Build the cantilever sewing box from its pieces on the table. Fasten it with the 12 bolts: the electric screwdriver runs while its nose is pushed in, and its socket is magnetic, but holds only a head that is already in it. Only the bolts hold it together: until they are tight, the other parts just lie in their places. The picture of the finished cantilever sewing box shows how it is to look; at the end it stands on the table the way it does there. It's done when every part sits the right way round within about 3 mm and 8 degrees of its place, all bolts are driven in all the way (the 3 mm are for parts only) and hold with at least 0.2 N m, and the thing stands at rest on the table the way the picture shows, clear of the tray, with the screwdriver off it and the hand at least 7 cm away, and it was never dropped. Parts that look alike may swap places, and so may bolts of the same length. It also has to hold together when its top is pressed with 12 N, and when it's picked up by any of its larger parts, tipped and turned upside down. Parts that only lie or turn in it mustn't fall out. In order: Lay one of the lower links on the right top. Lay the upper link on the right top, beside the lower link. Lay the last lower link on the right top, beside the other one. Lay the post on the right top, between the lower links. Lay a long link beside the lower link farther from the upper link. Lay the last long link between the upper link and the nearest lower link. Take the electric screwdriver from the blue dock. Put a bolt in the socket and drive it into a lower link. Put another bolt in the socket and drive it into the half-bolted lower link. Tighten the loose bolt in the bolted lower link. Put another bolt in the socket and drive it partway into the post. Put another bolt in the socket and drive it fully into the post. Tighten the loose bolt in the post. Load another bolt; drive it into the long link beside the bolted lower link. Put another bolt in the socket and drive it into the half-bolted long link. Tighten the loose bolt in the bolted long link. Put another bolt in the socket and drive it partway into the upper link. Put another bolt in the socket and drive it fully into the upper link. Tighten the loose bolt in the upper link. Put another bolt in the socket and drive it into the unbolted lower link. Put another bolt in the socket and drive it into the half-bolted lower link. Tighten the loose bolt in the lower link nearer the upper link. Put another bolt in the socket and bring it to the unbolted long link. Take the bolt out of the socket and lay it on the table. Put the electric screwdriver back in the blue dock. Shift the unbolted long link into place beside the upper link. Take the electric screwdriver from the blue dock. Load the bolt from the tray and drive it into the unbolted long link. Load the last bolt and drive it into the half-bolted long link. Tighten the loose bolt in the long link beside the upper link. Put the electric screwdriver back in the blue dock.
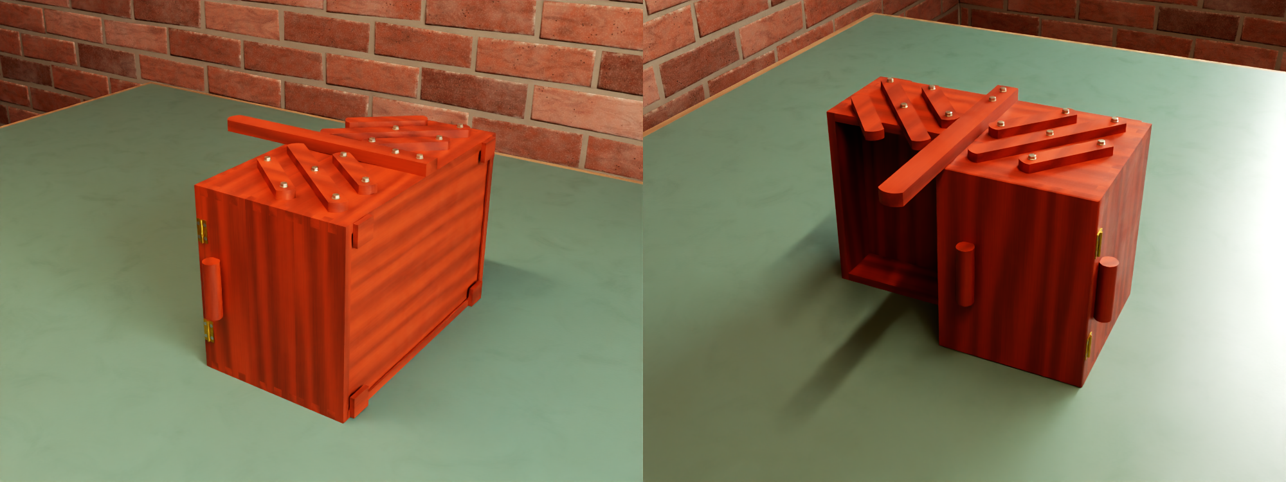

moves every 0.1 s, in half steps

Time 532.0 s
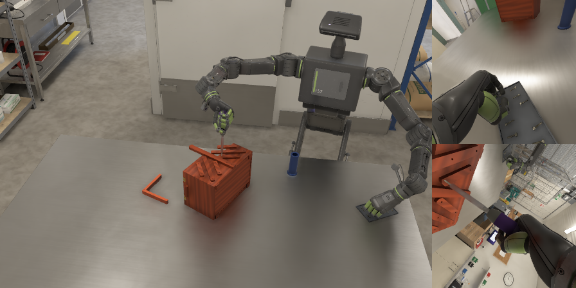C537 R505741597481527406597520486000t535562603i520535571m505534570r491531566l479538555e517732713 L666828579490596527594500533000t518465606i519442608m507457574r490460566l478461560e724775640

R504490507
R507488512
R508488516
R508490516
R505492512500500500500
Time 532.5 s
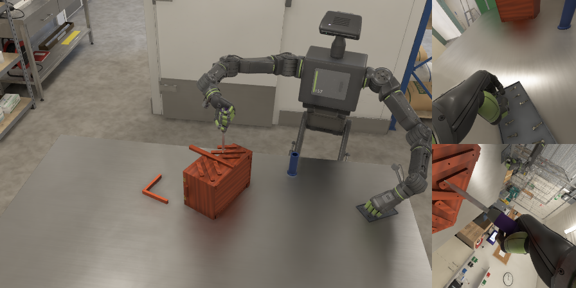C537 R506739600481527406597520486000t535562603i520535571m505534570r491531566l479538555e516732716 L666828579490596527594500533000t518465606i519442608m507457574r490460566l478461560e724775640

Rl501500499
hold
Rm501509488
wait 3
Rm500509488l501500500
hold
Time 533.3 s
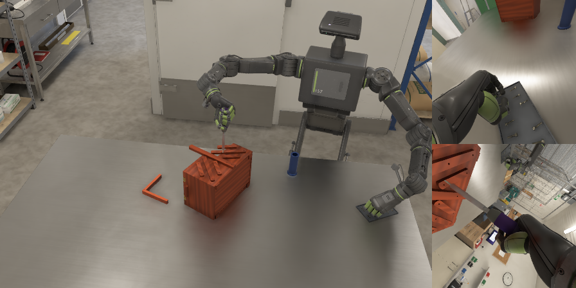C537 R506739600481526405597520486000t535562603i520535571m506534570r491531566l479538554e516732717 L666828579490596527594500533000t518465606i519442608m507457574r490460566l478461560e724775640

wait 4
Rm499509488
hold
hold
Rl501500501
hold
hold
Ri502509486
hold
hold
hold
Rm500509488l501500500
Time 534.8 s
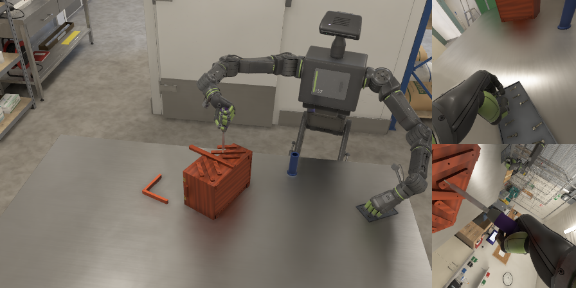C537 R506739600481526405597520486000t536562603i520535571m505534570r491531566l479538555e516732717 L666828579490596527594500533000t518465606i519442608m507457574r490460566l478461560e724775640

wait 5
Rl501501499
hold
R502498499
R501502494
R499502493
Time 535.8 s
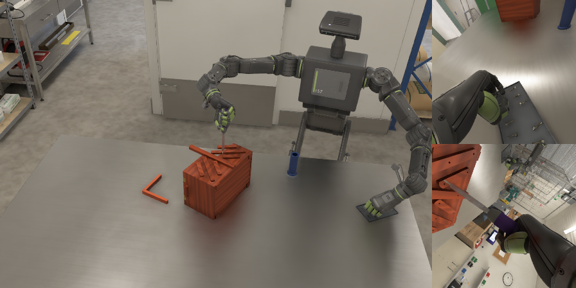C537 R506740599481526405597520486000t536562603i520535571m505534570r491531566l479538554e516732716 L666828579490596527594500533000t518465606i519442608m507457574r490460566l478461560e724775640

R499502493l501500500
R499502496
R500500497
R500498500
R501498502
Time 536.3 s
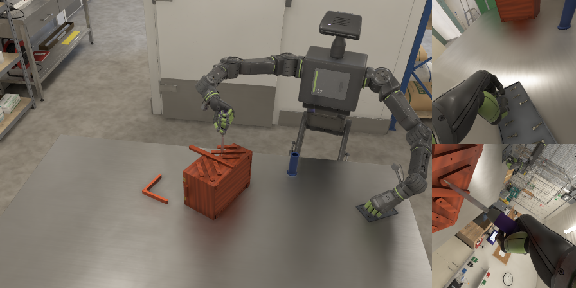C537 R505741598481526405597520486000t536562603i520535571m505534570r491531566l479538554e517732714 L666828579490596527594500533000t518465606i519442608m507457574r490460566l478461560e724775640

R503500503
hold
R503498503i501509487
R503498503m501509488
R503500503
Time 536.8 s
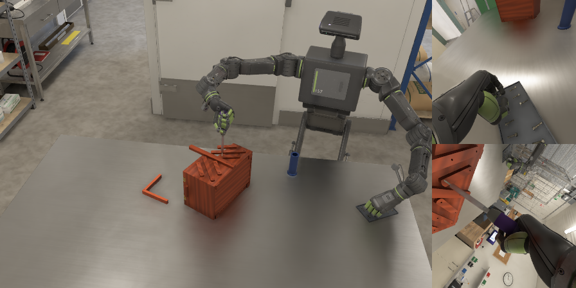C537 R506741598481526405597520486000t535562603i520535571m506534570r491531566l479538554e517733714 L666828579490596527594500533000t518465606i519442608m507457574r490460566l478461560e724775640

R501502502
R501496502
Rm500509488l501500501
hold
hold
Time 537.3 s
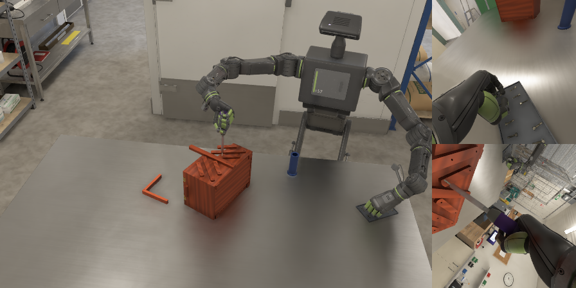C537 R506742597481527406597520486000t535562603i520535571m506534570r491531566l479538555e517733714 L666828579490596527594500533000t518465606i519442608m507457574r490460566l478461560e724775640

hold
hold
R503496503
Rm499509488l501500500
hold
hold
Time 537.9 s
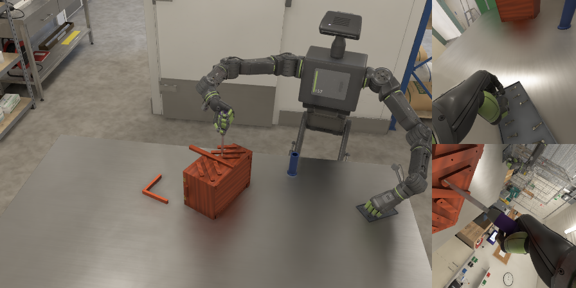C537 R505741598481526405597520486000t535562603i519535571m505534570r491531566l479538555e517733714 L666828579490596527594500533000t518465606i519442608m507457574r490460566l478461560e724775640

hold
hold
hold
hold
hold
Rl501500499
hold
Rm500509488
hold
hold
Rl501500500
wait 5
R503494503m501509488
R501492502
hold
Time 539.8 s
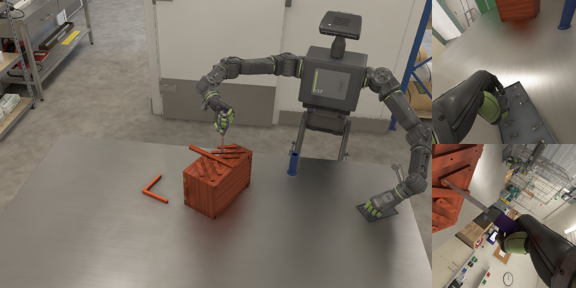C537 R505741597481526405597520486000t535562603i520535571m506534570r491531566l479538554e517733714 L666828579490596527594500533000t518465606i519442608m507457574r490460566l478461560e724775640

hold
hold
R501498504m500509488
R501500504l501500501
R503500503
hold
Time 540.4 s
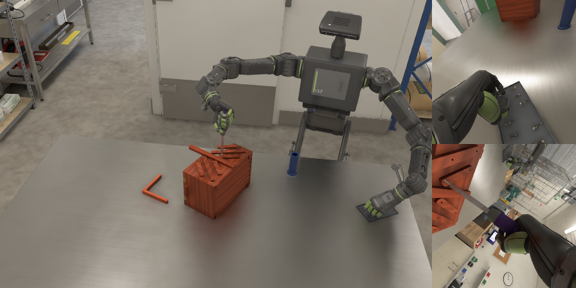C537 R505741598481526405597520486000t535562603i520535571m506534570r491531566l479538555e517733714 L666828579490596527594500533000t518465606i519442608m507457574r490460566l478461560e724775640

R501500502m499509488
hold
R503496503l501500500
hold
hold
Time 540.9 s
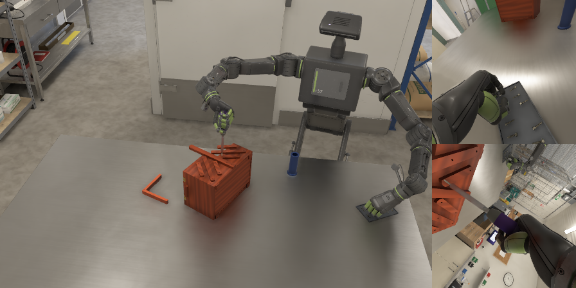C537 R505742597481527406597520486000t535562603i519535571m505534570r491531566l479538555e517733714 L666828579490596527594500533000t518465606i519442608m507457574r490460566l478461560e724775640

hold
hold
hold
Rl501501499
hold
Rm500509488
Ri502509487
hold
hold
Rl501500500
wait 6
Rm501509488
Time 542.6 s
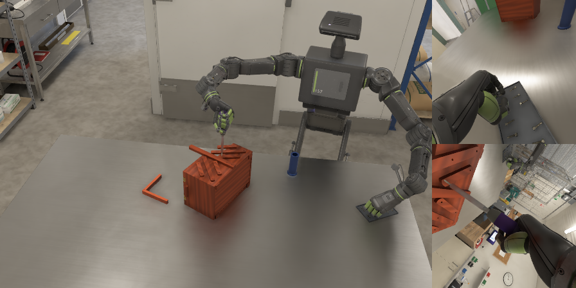C537 R505741598481526405597520486000t536562603i520535571m505534570r491531566l479538554e517733714 L666828579490596527594500533000t518465606i519442608m507457574r490460566l478461560e724775640

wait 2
Rl501499500
hold
Rm500509487
hold
R503494503
Rm499509488
R503492500l501501500
Ri501509487
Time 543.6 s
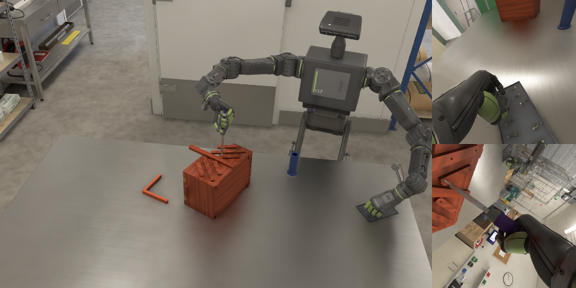C537 R505741597481526405597520486000t536562603i520535571m505534570r491531565l479537554e517733713 L666828579490596527594500533000t518465606i519442608m507457574r490460566l478461560e724775640

R503496503
hold
R501500504
hold
R503500500
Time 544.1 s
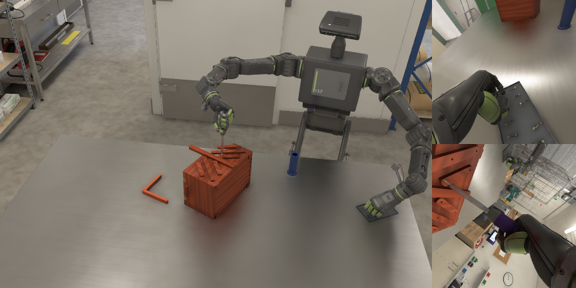C537 R505741597481526405597520486000t535562603i520535571m505534570r491531566l479538554e517733714 L666828579490596527594500533000t518465606i519442608m507457574r490460566l478461560e724775640

hold
R503500503
R501502504
R501496502
hold
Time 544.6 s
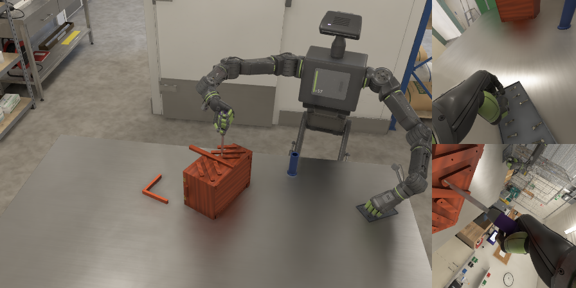C537 R505742597481527406597520486000t535562603i519535571m505534570r491531565l479538554e517733713 L666828579490596527594500533000t518465606i519442608m507457574r490460566l478461560e724775640

Rm500509488
hold
hold
hold
R503496503
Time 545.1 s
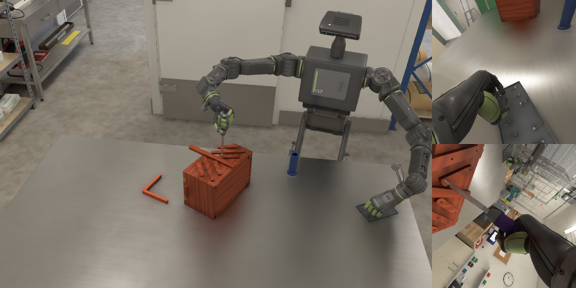C537 R505742597481527406597520486000t535562603i519535571m505534570r491531566l479538554e517733713 L666828579490596527594500533000t518465606i519442608m507457574r490460566l478461560e724775640

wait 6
Rm501510488
hold
hold
hold
hold
Rm500509488
hold
hold
hold
hold
Ri502509486m499510488
hold
hold
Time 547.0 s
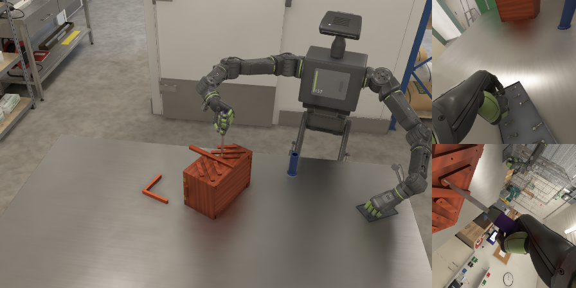C537 R505741597481526405597520486000t536562603i520535571m505534570r491531566l479538554e517733713 L666828579490596527594500533000t518465606i519442608m507457574r490460566l478461560e724775640

R501494504
R501492504
hold
R503494503
R503496503
R503498503i501509486
